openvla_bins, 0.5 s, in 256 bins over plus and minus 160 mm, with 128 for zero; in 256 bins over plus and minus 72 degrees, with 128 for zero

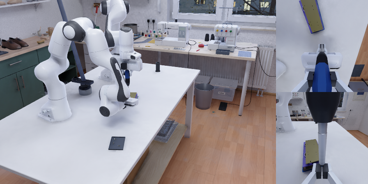R -70 35 1672, 43 -27 86, 90 16 -40, 2. L -68 -116 1610, 1 91 42, 90 17 -39, 28. Camera 1587, -2 -91 -42

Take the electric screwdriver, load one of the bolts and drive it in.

128 128 128 128 128 128 11 128 119 124 128 128 128 0
